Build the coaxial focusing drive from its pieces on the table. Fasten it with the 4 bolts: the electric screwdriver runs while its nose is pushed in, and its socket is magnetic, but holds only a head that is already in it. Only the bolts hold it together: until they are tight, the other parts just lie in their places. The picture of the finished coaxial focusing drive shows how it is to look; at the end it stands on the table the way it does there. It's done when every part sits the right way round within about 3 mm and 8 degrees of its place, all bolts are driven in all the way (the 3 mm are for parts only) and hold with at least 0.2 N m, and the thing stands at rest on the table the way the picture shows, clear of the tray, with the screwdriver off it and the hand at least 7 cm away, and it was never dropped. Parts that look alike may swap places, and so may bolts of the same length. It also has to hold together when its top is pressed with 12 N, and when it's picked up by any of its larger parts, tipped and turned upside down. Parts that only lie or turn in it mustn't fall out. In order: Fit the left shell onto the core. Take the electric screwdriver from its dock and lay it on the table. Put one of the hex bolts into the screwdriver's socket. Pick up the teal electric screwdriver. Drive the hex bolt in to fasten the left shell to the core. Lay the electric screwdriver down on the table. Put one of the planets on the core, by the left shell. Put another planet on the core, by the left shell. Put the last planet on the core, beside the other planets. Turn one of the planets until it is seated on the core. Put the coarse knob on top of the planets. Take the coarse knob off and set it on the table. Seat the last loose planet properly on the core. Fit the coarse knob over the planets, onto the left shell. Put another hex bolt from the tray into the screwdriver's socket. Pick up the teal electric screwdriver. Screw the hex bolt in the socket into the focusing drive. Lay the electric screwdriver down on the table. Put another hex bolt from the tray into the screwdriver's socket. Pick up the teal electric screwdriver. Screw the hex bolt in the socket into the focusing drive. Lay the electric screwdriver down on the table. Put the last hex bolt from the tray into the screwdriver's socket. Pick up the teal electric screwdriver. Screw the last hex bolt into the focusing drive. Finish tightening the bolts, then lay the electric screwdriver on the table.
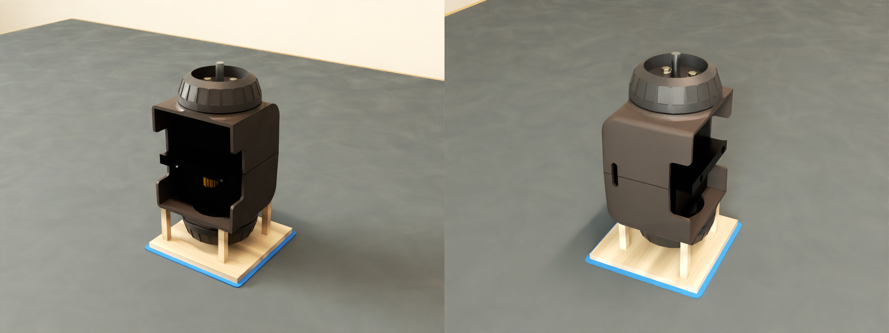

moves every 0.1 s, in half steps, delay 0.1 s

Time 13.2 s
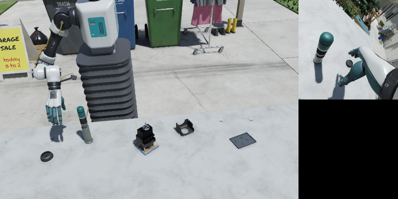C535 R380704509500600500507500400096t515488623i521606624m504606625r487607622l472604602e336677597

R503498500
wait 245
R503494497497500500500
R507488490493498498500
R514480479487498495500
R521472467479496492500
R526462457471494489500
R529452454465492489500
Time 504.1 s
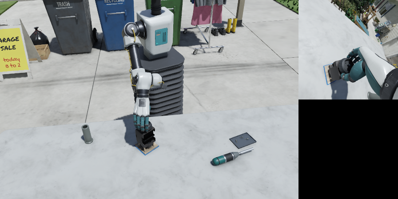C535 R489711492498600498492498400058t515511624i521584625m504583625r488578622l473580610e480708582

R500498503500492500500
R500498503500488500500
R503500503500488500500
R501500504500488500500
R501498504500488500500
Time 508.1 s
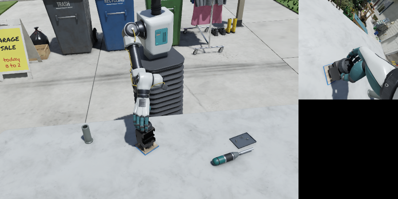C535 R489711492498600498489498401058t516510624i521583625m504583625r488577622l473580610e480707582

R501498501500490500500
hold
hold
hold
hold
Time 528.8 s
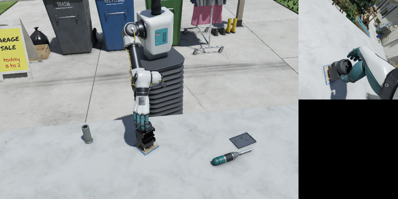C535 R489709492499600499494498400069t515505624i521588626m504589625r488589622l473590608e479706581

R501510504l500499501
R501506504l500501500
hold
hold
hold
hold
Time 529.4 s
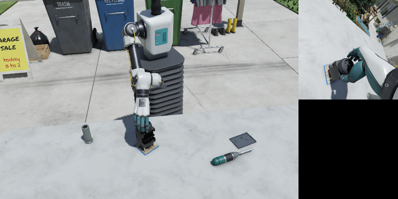C535 R489711492499600499494498400069t515505624i521588626m504589625r488589622l473590609e479707582

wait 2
Rt500507500i500494500m500493500r500494500l500493500
Rt500502500i500499500m500499500l500495500
Rt500507500i500497500m500498500l500496500
Rt501508500i500496500m500498500r500496499l500498500
hold
Rt500507500i500496500m500497500r500497500l500497500
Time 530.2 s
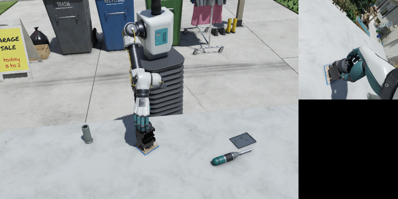C535 R489711492499600499494498400059t515511625i521584626m504585625r488582621l473583609e479707582

Rt500508500i500496500m500497500r500498500
hold
Rt500508499r500499500l500499500
hold
hold
Ri499496500
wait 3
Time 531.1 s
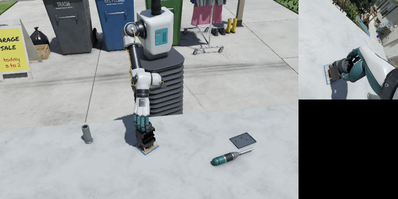C535 R489711492499600499494498400058t515511624i521584626m504584626r488579621l473581609e479707582

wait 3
R500498503
R500500503
R501500501500496500500
R501500501500492500500
R500498503500488500500i500496500
R500498503500488500500
R500498503500488500500
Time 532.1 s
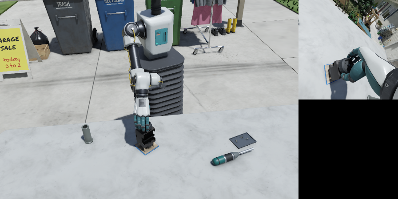C535 R489711492499600498500498400058t515511624i521584626m504584626r488579621l473581609e478708582

R501498501500488500500
R501498501499488501500
R501500501500488500500
R500500503500488500500t499508500
R500500503500488500500
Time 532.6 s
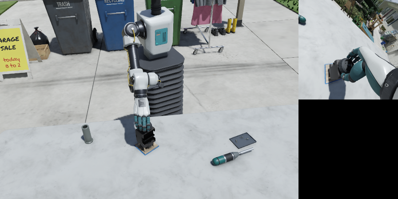C535 R489711492499600498509498400058t515511624i521584626m504584626r488579621l473581609e475708582

R500500503500488500500
R500500503500488500500
R500500503500488500500
R500500503500488500500
R500500503500488500500
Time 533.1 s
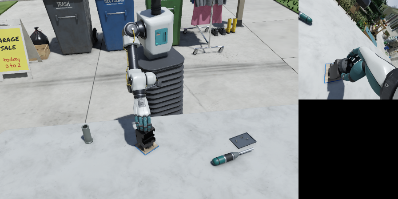C535 R489711492499600498519498402058t515511625i521584626m504584626r488579621l473581609e472708581

R500500503500488500500
R501500504500488500500
R501500504500488500500t501508499i500495499m500496499r500498500l500499500
R501500501500492500500m500496499r500497500l500498500
hold
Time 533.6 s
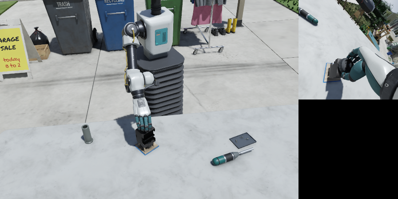C535 R489711493499600498528498404053t515515624i521582625m503583625r488578622l473580609e470707581

Rt500506500i500496500
R501500504
hold
hold
Rm501497500
hold
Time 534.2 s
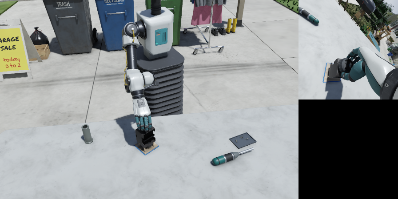C535 R489711492499600498529498404053t515514624i521582625m503582625r488576622l473579609e469707581

hold
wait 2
Rt499506499
hold
hold
Rt501507500i500495500m500496500r500499500l500498500
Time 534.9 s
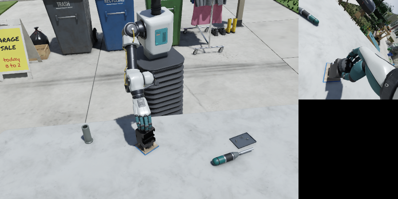C535 R489711493499600498529498404052t514515624i521581625m504582625r488576622l473579609e469707581

hold
Rl500499500
Rt501507500m500496500r500499500l500499500
hold
Rt500508500i499496500
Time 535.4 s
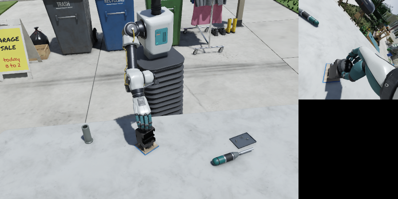C535 R489709493499600497529497404048t515516624i522579625m503580625r488575622l473577609e469707580

Rt500507499m501496499l500499500
Rt500507499i499496500
Rr500502500l500503500
hold
hold
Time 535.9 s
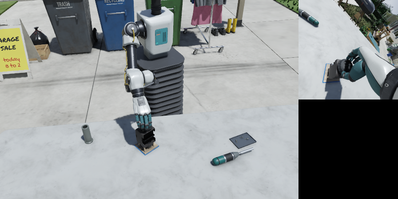C535 R489709493500600497529497404047t516517624i521578626m504579624r488575622l472577609e469707580

hold
hold
hold
hold
Rr500496500l500496500
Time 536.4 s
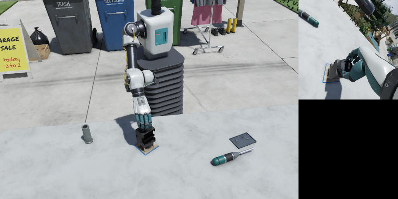C535 R489708493500600497529497404044t517519623i521577625m504578624r488576622l472579609e469707580

hold
Rt499502501m500498501
Rt498501501i500499500r500504500l500504500
Rr500499500l500499500
Rt499500500r500502500l500502500
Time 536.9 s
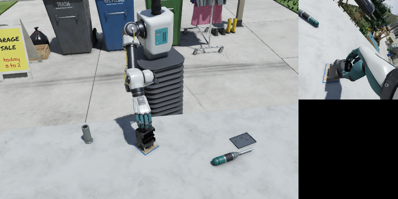C535 R489708493500600497529497404044t516518624i521576625m504579625r488575622l472578609e469706580

hold
Rt499501500i500499500m500498500
Rt499503500i500498500r500497500l500496500
Rt499508500i500496500m500496500r500499500l500501500
Rt500511499i499495499r500497500l500497500
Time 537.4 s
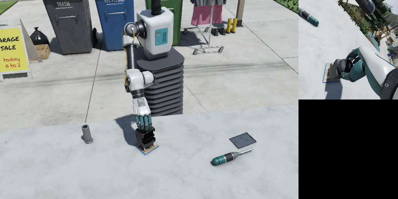C535 R489710492500600497529497404049t516514624i521578625m504579625r488574622l472576609e469707581

Rm500496499
hold
Rt500509499i500495500
Rt499509499
Rr500503500l500504500
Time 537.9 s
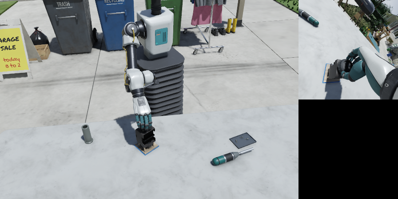C535 R489709493500600496529497404045t517517624i521577625m504579625r488572622l472574609e469707581

Rt498505500
Rt498502500i500499500m500498500
R499520501503504500500t499501500
R500518503503508500500i500501500m500498501r500497500l500496500
R500518503504512502500t499500501m501499501r500503500l500502500
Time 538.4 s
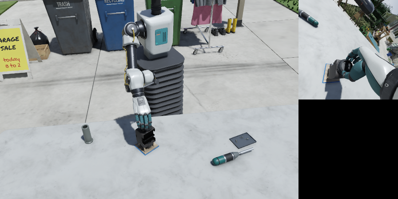C535 R489708492500600497528497404043t516519623i522576625m503578625r488575622l472578609e469707580

R500518503504514502500t499499501
R500518503501514501500
R500518503501512501500
R500518506503512500500t500503500i499498500
R498516504503514500500t500506500i499496500m500497500
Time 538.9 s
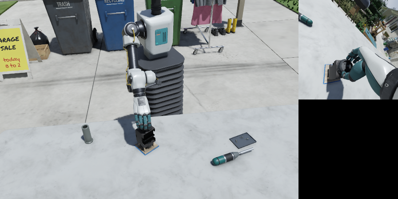C535 R489709492499600497518497402047t515516624i522578625m504579625r488578622l472580609e472707581

R501516504503514500500t500507500
R501518504501512501500
R501518504503512500500t500504500m500497500r500497500l500495500
R500520503503512500500t500502500i500498500
R500520503504514502500t500501500i500499500
